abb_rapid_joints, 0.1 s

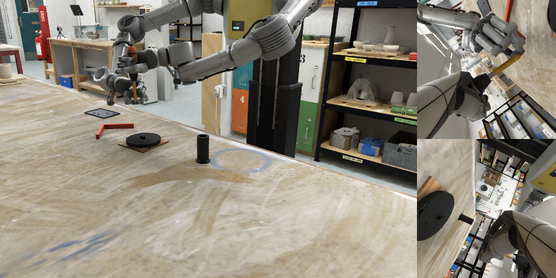R joints 52 54 -91 81 10 54 -36, 620 -116 158, 58 79 -21, -80 60 7, 0, tips 19 46 122, 20 57 123, 7 48 68, -11 47 60. L joints 67 29 -92 97 -30 -51 20, 687 -109 277, 99 1 -10, -1 100 9, 0, tips 22 -64 115, 22 -41 73, 6 -40 73, -10 -36 68. Torso joints 781. Base. Camera 1307 857 457, -69 -63 -35, -67 74 1
T_ROB_R: MoveAbsJ [51.8,54.2,-91.3,80.9,10.0,53.9,-35.5], vmax, fine, tool0;
T_ROB_R: g_MoveTo 0.0;
T_ROB_R: Set_thumb [18.8,45.6,122.1];
T_ROB_R: Set_index [20.0,56.6,122.8];
T_ROB_R: Set_middle [7.2,48.4,67.7];
T_ROB_R: Set_ring [-10.7,46.8,60.4];
T_ROB_L: MoveAbsJ [67.4,28.5,-92.3,97.1,-29.7,-50.5,20.5], vmax, fine, tool0;
T_ROB_L: g_MoveTo 0.0;
T_ROB_L: Set_thumb [22.5,-63.8,115.2];
T_ROB_L: Set_index [21.6,-40.6,73.0];
T_ROB_L: Set_middle [6.3,-39.8,72.7];
T_ROB_L: Set_ring [-9.9,-36.2,67.6];
Set_torso [781.4];
Set_base [0.0,0.0,0.0];

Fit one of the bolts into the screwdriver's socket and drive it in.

T_ROB_R: Set_thumb [20.8,51.4,118.9];
T_ROB_R: Set_index [20.6,51.8,120.6];
T_ROB_R: Set_middle [7.2,48.3,67.6];
T_ROB_R: Set_ring [-10.7,46.9,60.4];
T_ROB_L: MoveAbsJ [67.5,28.0,-92.2,97.6,-27.8,-52.5,19.7], vmax, fine, tool0;
T_ROB_L: Set_thumb [24.5,-71.1,110.5];
T_ROB_L: Set_index [22.4,-48.7,59.0];
T_ROB_L: Set_middle [5.4,-48.8,63.6];
T_ROB_L: Set_ring [-11.1,-45.0,57.6];
Set_base [0.0,-0.1,0.0];
